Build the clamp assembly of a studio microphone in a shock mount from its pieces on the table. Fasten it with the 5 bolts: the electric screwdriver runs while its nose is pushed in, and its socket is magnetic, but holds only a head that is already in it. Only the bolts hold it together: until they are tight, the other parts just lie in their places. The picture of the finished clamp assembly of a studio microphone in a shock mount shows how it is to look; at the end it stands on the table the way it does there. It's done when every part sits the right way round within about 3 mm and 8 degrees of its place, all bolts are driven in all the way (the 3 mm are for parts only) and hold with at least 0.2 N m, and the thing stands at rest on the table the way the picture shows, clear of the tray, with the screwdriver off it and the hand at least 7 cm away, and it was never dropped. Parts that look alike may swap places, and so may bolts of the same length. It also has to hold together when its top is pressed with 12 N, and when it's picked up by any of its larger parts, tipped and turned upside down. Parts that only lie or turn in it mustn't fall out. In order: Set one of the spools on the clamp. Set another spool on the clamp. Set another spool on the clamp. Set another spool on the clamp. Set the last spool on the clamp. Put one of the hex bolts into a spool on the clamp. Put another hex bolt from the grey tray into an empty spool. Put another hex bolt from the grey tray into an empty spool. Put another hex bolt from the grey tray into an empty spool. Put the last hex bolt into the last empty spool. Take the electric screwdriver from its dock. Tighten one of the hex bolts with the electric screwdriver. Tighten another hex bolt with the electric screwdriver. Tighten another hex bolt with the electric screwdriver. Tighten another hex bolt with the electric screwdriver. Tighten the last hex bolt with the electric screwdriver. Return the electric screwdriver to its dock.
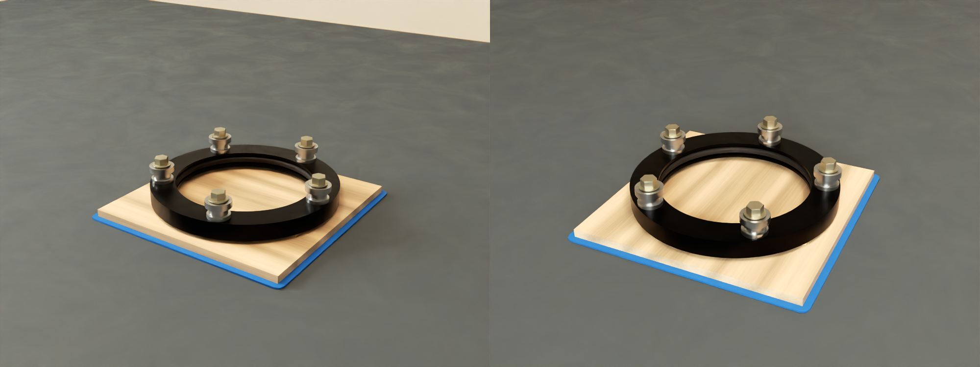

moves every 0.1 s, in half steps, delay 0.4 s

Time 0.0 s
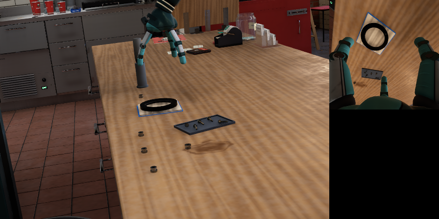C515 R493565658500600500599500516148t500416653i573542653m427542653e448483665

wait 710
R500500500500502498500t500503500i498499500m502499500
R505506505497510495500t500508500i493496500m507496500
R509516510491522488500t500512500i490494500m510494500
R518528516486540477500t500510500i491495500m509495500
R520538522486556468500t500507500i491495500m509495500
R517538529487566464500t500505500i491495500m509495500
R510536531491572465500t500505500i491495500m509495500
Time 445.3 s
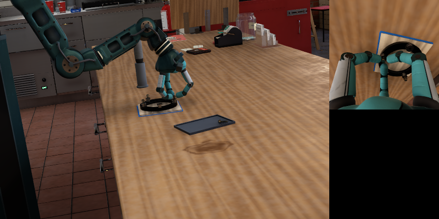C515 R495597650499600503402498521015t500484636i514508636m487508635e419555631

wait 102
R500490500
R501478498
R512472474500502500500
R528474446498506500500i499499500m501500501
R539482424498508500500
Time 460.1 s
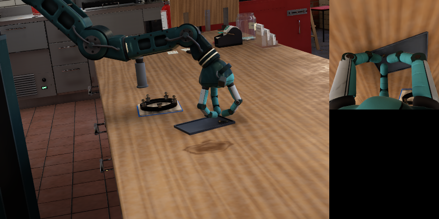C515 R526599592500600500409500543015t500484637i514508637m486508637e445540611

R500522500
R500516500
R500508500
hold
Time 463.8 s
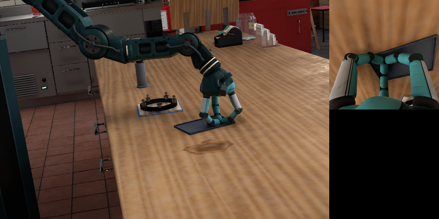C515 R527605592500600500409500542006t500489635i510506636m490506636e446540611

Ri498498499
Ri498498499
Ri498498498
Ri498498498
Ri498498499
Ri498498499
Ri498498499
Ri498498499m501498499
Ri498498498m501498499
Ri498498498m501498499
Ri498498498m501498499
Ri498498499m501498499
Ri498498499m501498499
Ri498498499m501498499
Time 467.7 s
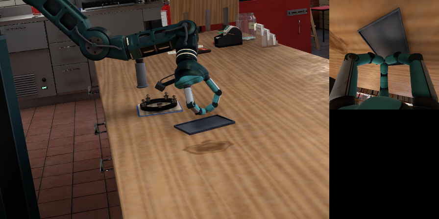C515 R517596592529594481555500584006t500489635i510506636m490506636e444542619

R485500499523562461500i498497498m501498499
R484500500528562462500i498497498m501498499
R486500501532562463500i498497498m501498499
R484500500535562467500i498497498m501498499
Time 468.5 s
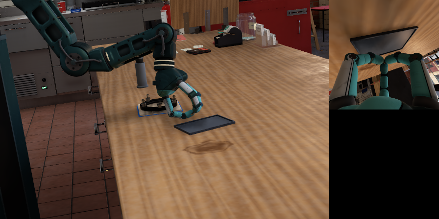C515 R510595593555577467580441496006t500489635i510506636m490506636e429551617

R484502500537564476500i498497498m501498499
R482500500537564474500i498497498m501498499
R484500500535564473500i498497498m501498499
R484502500534562469500i498497498m501498499
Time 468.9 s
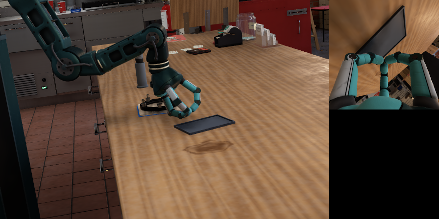C515 R507595593552577463554437444006t500489635i510506636m490506636e423554615

R484504500531558468500i498497498m501498499
R485512499522546474500i498497498m501498499
R490522502514530482500i498497498m501498499
R493524504508514492500i498497498m501498499
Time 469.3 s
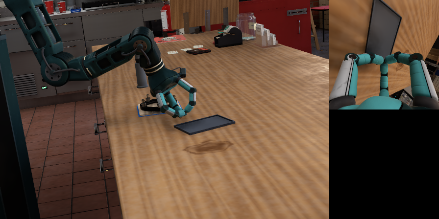C515 R503595593548578459506451413006t500489635i510506636m490506636e415557615

R496522501i498497498m501498499
R496518501i498497498m501498499
R496512501i498497498m501498499
R494506501i498497498m501498499
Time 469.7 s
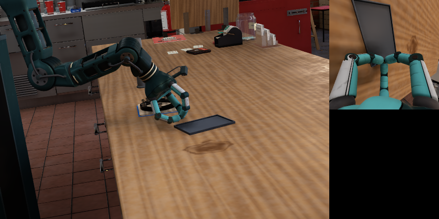C515 R500599593548576457471468410006t500489635i510506636m490506636e405559617

R492502502i498497498m501498499
R495498503i497497497m501498499
R495498505i497496497m501498499
R493498506i497497497m501498499
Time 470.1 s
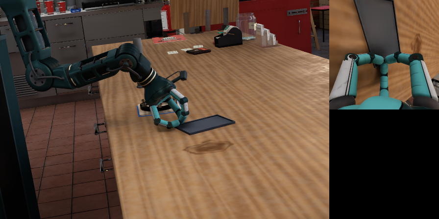C515 R500602593548576457471468410006t500490635i510506636m490506636e403560617

R491496506i497497498m501498499
R491498506i498497498m501498499
R493500506i498497499m501498499
R493500506t500502498i498497499m501498499
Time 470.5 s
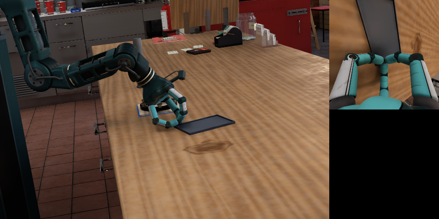C515 R499601594549576457471468410006t500490635i510506636m490506636e402560617

R494500508500500502500i497497498m501498499
R497502505509500510500i497496498m501498499
R500502500520500522500i497496498m501499499
R501502498525500527500i497496498m501499499
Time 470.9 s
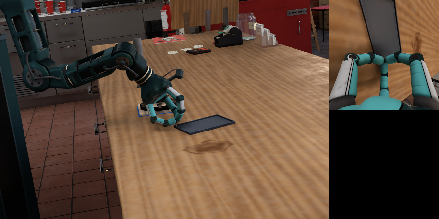C515 R497600595549576457471468410006t500490635i511506636m490506636e400560618

R501502498526500529500i497496498m501499499
R500502500526500529500i497496498
R500502500526500529500i497496499
R500504500526500529500i497497499
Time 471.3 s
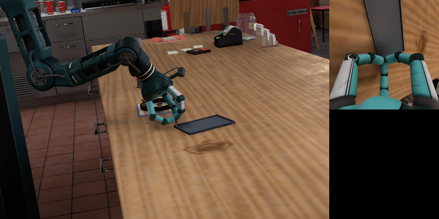C515 R496600596541584465474474407006t500490634i511506636m491505636e404559616

R500504498524500529500i498497499
R501504498524500529500i498497499
R503502497526500529500i499498500m501499500
R501502498517500519500t500501500i500499500m500499500
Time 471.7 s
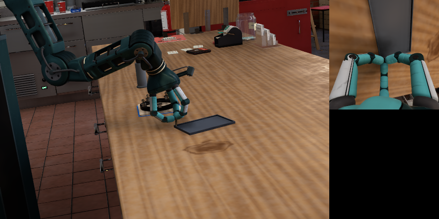C515 R496600596524595480478485404006t500490635i510506635m490506636e417556611

Rt500499502i502501502m500500501
Rt500501500i499500500m502499499
hold
Ri498499500m503498498
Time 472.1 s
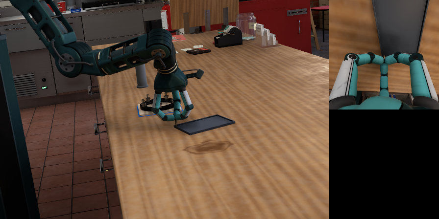C515 R496600596502600499480499402005t500490635i509505634m490506635e430550605

hold
hold
hold
hold
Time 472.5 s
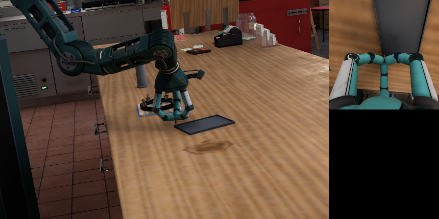C515 R496600597501600500480500402005t500490635i509505634m491505635e431549604

hold
hold
Ri499499500
hold
hold
hold
hold
hold
Rt500502499
hold
Rm502498499
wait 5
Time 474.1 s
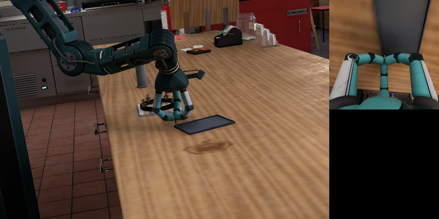C515 R496600596501600500480500402004t500490635i509505634m491505636e431549604

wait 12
R501496498499500496500
R500486500498500490500i500499501
R499464504497500488500i500499500
R497442513t500502498i499499500
R491440537501500498500
R484456568i500499500m502498498
R478474588i500499500
